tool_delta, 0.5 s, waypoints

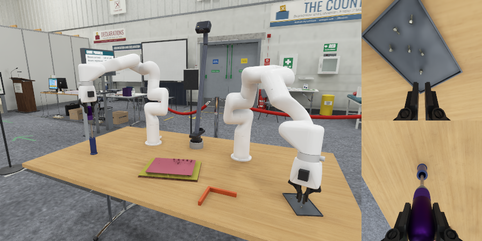R -592 241 1373, -1 100 0, 67 0 75, 31. L 469 485 754, -6 100 -7, 76 0 -65, 9. Camera 547, 0 23 97, 100 1 0

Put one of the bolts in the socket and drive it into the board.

R426521436500500469469 L497501517500499490501
